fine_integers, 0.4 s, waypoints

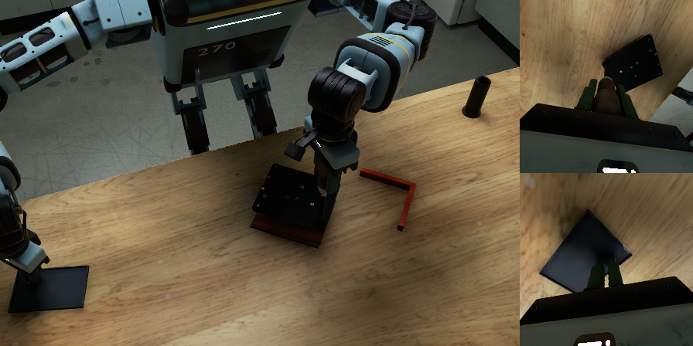R 456 -571 15, 0 0 -100, -75 -66 0, 8. L 583 15 229, 0 0 -100, -100 -8 0, 35. Camera 1156 -320 1022, -61 22 -77, 35 94 -1
45637,-57086,1505,28602,-12876,-12,790,58318,1488,22893,23134,-21248,-73,3456

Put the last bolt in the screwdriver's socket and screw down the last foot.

45635,-57099,1503,28595,-12879,3,0,58302,1502,22988,23136,-21245,-75,0
